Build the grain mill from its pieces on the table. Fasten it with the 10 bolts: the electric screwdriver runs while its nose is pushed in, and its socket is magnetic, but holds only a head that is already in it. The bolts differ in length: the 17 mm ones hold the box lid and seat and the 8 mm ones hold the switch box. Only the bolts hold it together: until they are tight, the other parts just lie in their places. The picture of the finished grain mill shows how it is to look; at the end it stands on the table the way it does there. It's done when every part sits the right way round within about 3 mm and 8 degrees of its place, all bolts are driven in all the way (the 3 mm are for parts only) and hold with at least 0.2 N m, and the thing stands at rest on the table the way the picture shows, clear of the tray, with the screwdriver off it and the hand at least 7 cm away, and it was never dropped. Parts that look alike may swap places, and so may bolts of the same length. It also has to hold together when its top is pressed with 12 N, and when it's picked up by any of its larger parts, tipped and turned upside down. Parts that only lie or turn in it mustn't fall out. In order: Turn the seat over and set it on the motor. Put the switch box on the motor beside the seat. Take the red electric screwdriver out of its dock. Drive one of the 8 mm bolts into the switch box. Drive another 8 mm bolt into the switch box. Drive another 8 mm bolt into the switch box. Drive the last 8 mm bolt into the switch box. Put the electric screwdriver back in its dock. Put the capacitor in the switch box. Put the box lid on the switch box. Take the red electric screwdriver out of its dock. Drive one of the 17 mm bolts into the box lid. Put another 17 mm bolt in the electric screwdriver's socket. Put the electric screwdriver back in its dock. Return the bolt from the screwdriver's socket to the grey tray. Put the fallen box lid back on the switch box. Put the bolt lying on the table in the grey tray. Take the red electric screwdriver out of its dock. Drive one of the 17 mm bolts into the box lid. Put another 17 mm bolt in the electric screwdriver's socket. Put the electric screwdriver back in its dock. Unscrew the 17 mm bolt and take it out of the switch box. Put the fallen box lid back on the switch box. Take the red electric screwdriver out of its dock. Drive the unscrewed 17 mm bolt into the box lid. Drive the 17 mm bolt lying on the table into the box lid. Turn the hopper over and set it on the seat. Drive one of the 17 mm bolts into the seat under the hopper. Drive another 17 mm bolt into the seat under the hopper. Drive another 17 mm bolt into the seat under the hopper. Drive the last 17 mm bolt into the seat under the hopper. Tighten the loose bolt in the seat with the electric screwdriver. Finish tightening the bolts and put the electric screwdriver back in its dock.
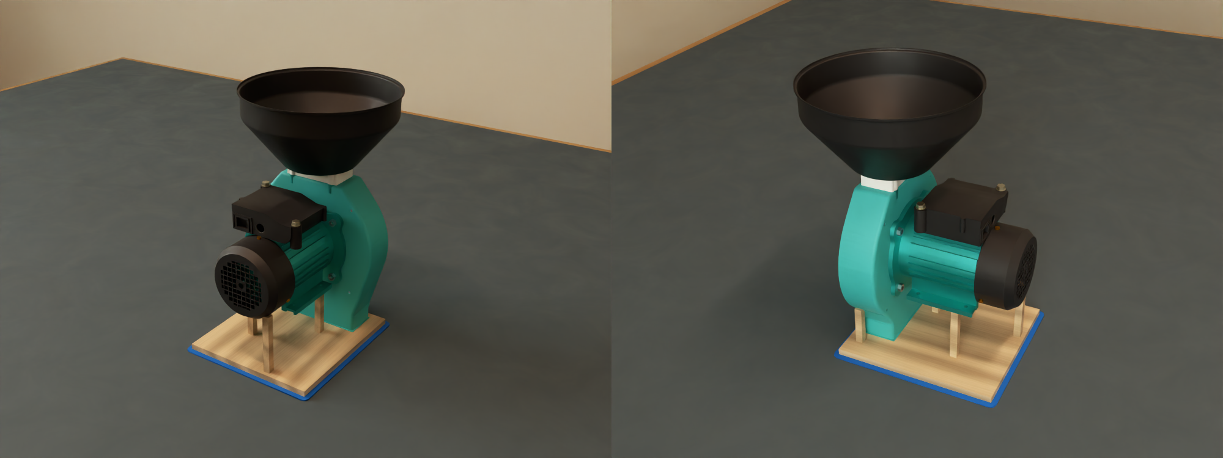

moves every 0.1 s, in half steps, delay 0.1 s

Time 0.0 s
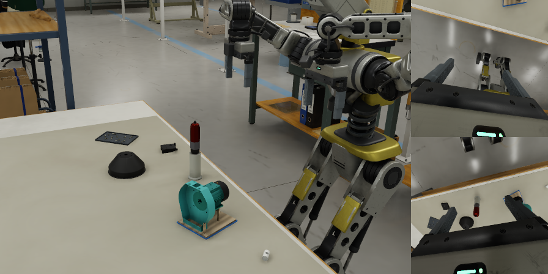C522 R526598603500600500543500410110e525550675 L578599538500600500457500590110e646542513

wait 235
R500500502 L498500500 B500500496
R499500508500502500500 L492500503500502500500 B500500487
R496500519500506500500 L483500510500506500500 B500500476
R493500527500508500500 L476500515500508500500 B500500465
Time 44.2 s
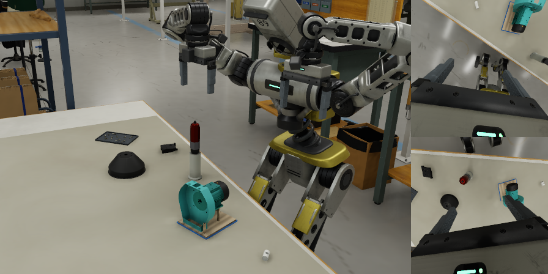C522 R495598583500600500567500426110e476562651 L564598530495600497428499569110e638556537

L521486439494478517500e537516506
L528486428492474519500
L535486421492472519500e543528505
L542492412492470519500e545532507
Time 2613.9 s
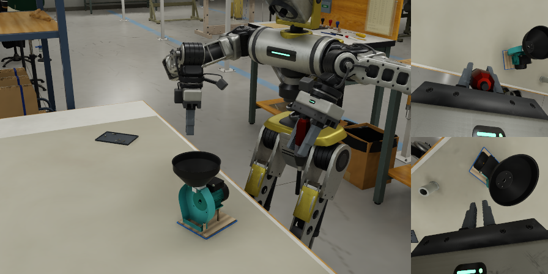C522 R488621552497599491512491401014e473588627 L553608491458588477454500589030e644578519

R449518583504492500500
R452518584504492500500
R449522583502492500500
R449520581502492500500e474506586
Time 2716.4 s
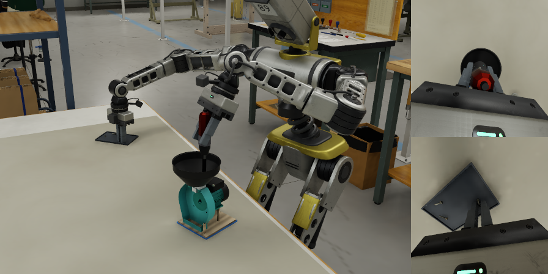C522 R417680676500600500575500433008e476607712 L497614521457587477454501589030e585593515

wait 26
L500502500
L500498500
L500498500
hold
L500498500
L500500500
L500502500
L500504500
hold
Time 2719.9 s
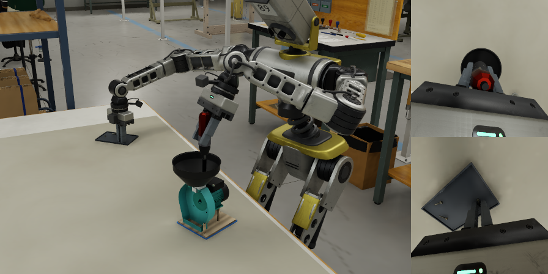C522 R417680676500600500575500433008e476607712 L497615521457587477454501589030e585593515

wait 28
L500504500
hold
L500502500
L500498500
L500496500
hold
hold
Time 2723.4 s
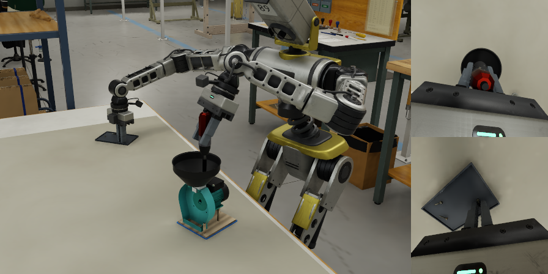C522 R417680676500600500575500433008e476607712 L497615521457587477454501589030e585593515

L500498502
L500500502
L500502500
L500504500
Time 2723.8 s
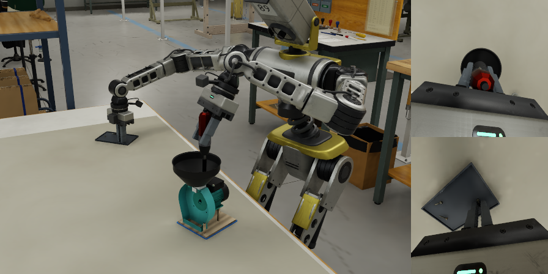C522 R417680676500600500575500433008e476607712 L497615521457587477454501589030e585593515

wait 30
L500502500
L500500500
L500496500
L500496502
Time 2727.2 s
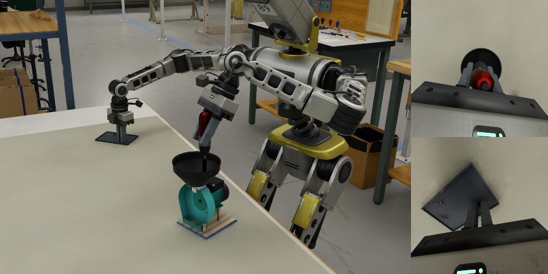C522 R417680676500600500575500433008e477607712 L497615521457587477454501589030e585593515

hold
L500498502
L500500502
L500502500
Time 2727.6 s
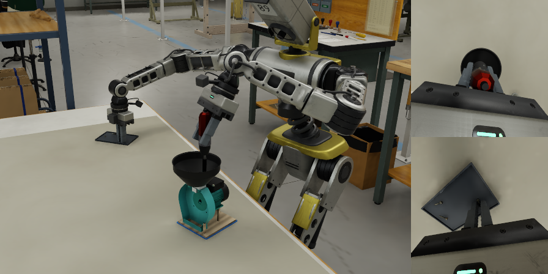C522 R417680676500600500575500433008e477607712 L497615521457587477454501589030e585593515

L500504500502500500500
hold
hold
hold
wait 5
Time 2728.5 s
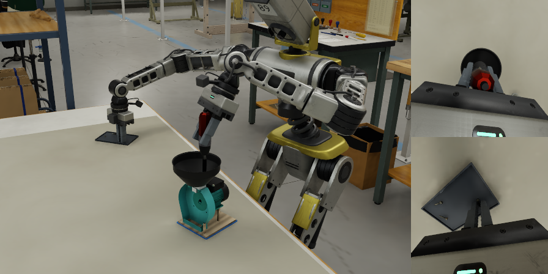C522 R417680676500600500575500433008e476607712 L497615521457587477454501589030e585593515

hold
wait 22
L500500502
L500498502
L498496502
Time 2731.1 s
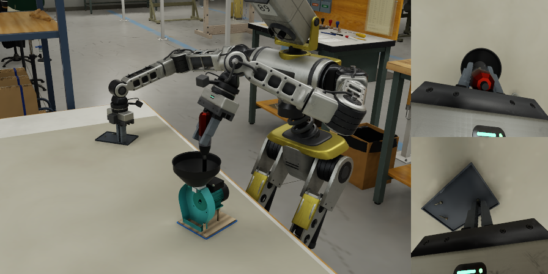C522 R417680676500600500575500433008e477607712 L497615521457587477454501589030e585593515

hold
L500498502
hold
L500502502
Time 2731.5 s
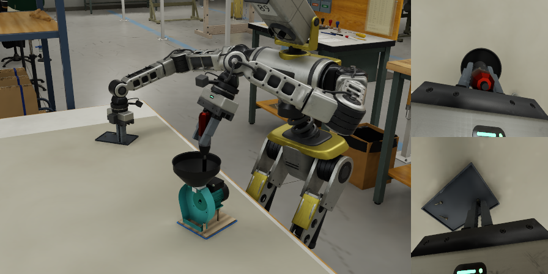C522 R417680676500600500575500433008e477607712 L497615521457587477454501589030e585593515

L500504502
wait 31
L500502502
L500498502
L498496500
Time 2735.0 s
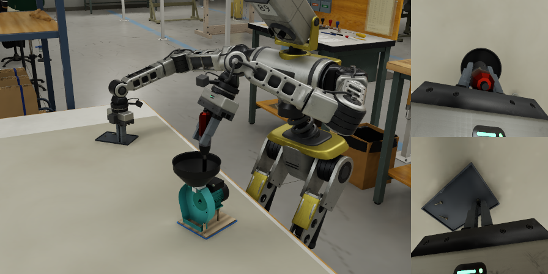C522 R417680676500600500575500433008e477607712 L497615521457587476454501589030e585593515

hold
L498496500
L498498500
L500500500
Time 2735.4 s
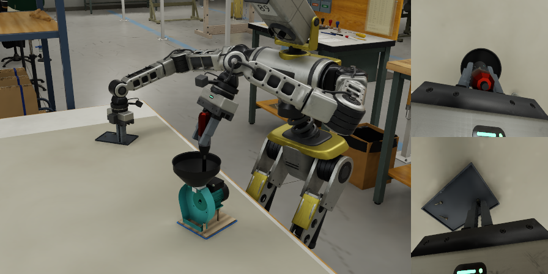C522 R417680676500600500575500433008e477607712 L497615521457588477454500589030e585593515

L500502500
L500504500
hold
hold
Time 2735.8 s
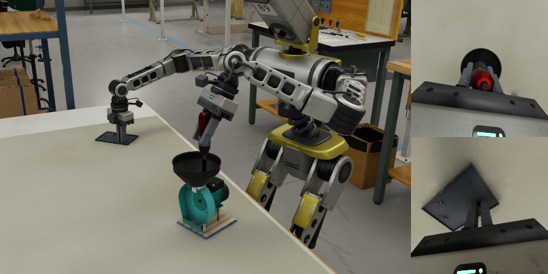C522 R417680676500600500575500433008e476607712 L497615521457587477454501589030e585593515

hold
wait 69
R500502500500500500497
L500508500
L500510500
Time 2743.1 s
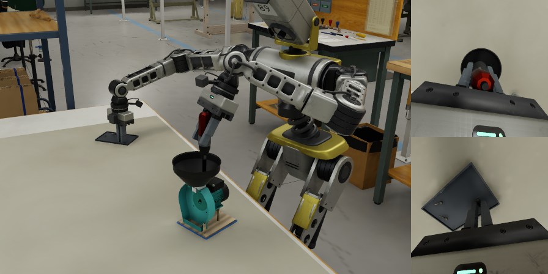C522 R417680676500600500575500433002e477607712 L497615521457587477454501589030e585593515

L500514500
L498514500
R498502500500500500496 L498514500
hold
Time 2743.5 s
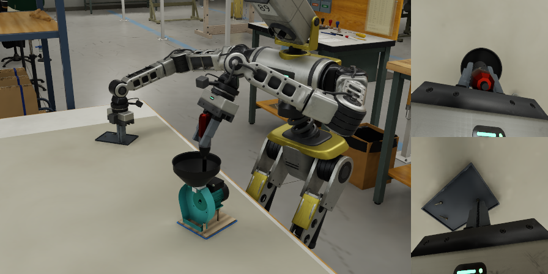C522 R417680676500600500575500433002e476607712 L497615521457587477454501589030e585594515

hold
R500502500500500500509
hold
hold
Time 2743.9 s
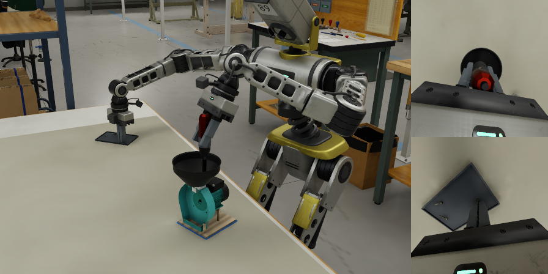C522 R417680676500600500575500433001e477607712 L497616521457587477454501589030e585594515

hold
R500500500
R500488498
R500472498
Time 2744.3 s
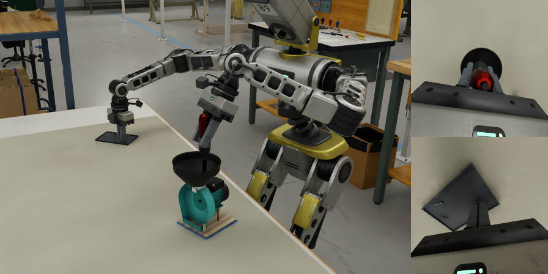C522 R417680676500600500575500434002e477607712 L497616521457587477454501589030e585594515

R498464500500500500509 L500510500
R498468500
R498480498
hold
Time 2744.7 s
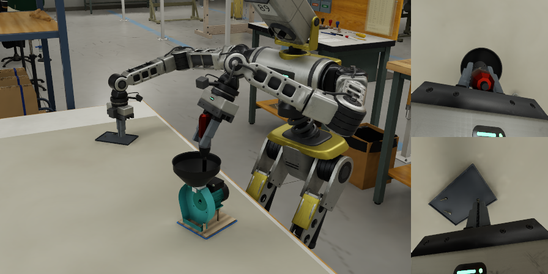C522 R417673676500600500575500434002e477604714 L497616521457587477454501589030e585594515

R500500500
hold
hold
hold
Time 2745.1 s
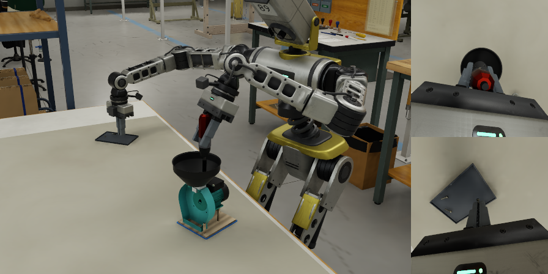C522 R417673676500600500575500434002e477604714 L497616521457587477454501589030e585594515

hold
hold
hold
hold
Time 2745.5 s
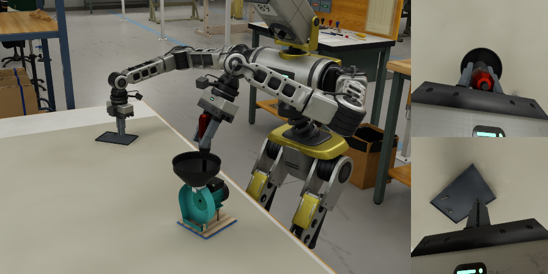C522 R417673676500600500575500434002e477604714 L497616521457587477454501589030e585594515

hold
hold
hold
hold
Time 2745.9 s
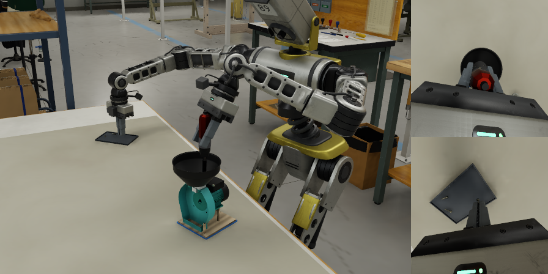C522 R417673676500600500575500434002e477604714 L497616521457587477454501589030e585594515

hold
hold
hold
hold
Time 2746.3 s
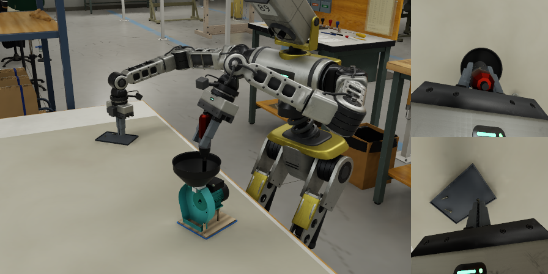C522 R417673676500600500575500434002e477604714 L497616521457587477454501589030e585594515

hold
hold
hold
hold
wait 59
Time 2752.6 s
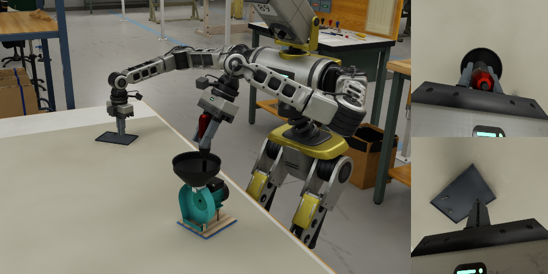C522 R417673676500600500575500434002e477604714 L497616521457587477454501589030e585594515

hold
hold
hold
hold
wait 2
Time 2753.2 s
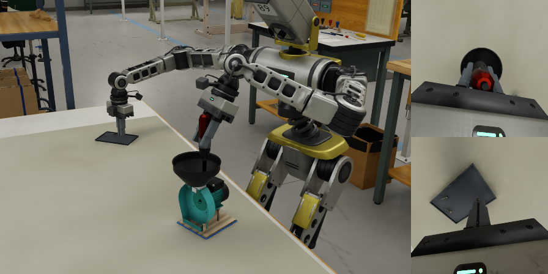C522 R417673676500600500575500434002e477604714 L497616521457587477454501589030e585594515

hold
hold
hold
hold
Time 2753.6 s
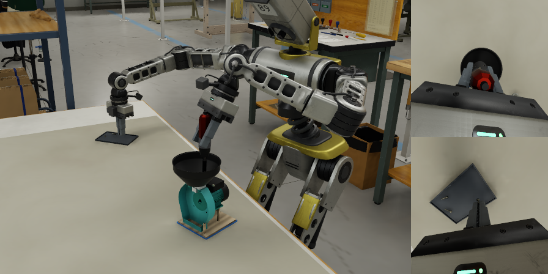C522 R417673676500600500575500434002e477604714 L497616521457587477454501589030e585594515

hold
hold
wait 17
L500504500
L500500500
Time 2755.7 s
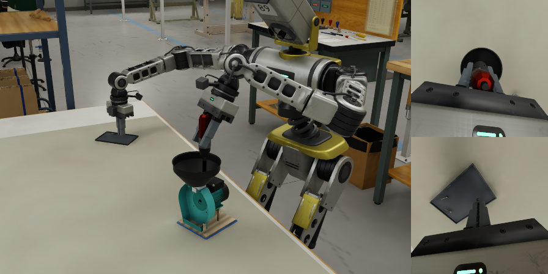C522 R417673676500600500575500434002e477604714 L497616521457587477454501589030e585594515

L500492500
L500486500
L500476500
L500476502
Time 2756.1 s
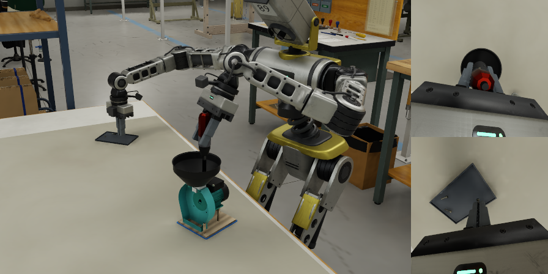C522 R417673676500600500575500434002e477604714 L497613521457588477454500589030e585593515

L500484500
L500490500
hold
hold
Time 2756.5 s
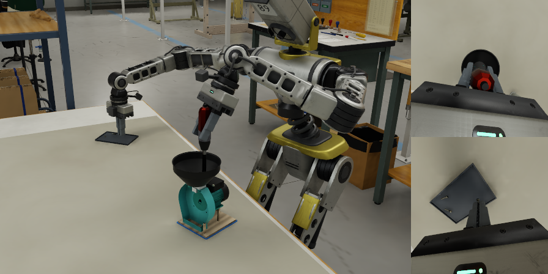C522 R417673676500600500575500434002e477604714 L497611521457588477454500589030e584592515

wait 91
R502500498 L502496500
R507498487498504498500 L502490500
R513494474493512495500 L500480500
R523486453489520489500 L498464502
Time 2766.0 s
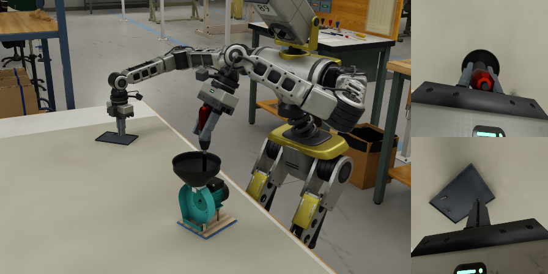C522 R418673674501600499574499433002e477604714 L497610521457588477454500589030e584591515

R532482432484528486500 L496452504
R539482417480534482500 L491450511
R542480408477536479500 L482456522e474466515
R543478406479538476500 L468470536
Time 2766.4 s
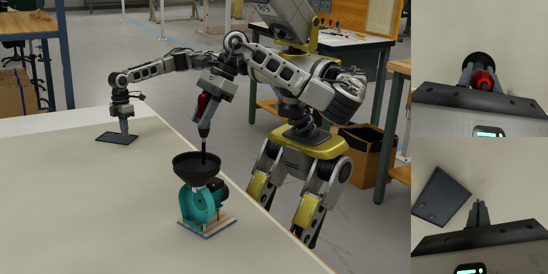C522 R426669658511598484554481418002e475607711 L496600523457588478454500589030e580585518

R543476406481538474500 L457482547
R545476406481536472500 L450490554
R546476408482536470500e489514479 L447492559
R544474408484536468500 L447494561
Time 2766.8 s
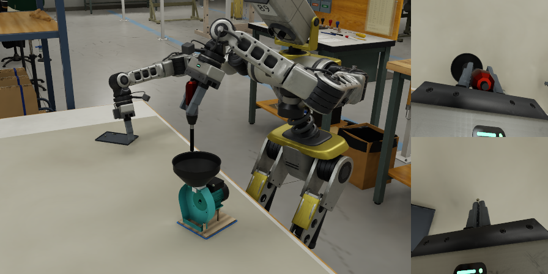C522 R436663637523591466523461411002e473611706 L486597533458588477454500589030e568581525

R544474408484534468500 L448496558
R543474406486532465500 L454500552
R543472406488532463500 L463506545
R543472406488530463500 L475514529
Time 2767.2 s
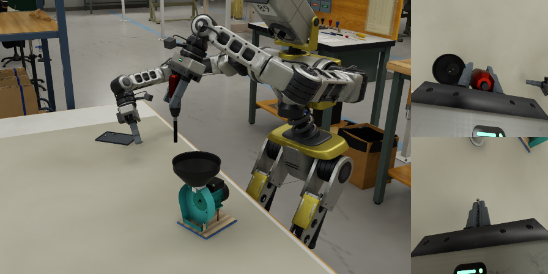C522 R445658616534579449488450414002e471617699 L475597546457588477454500589030e558579534

R544472408487528461500 L486520518
R544472408489528459500 L495516507e498502502
R542470408491526459500e493524459 L498510502
R542470408493524457500 L500504500
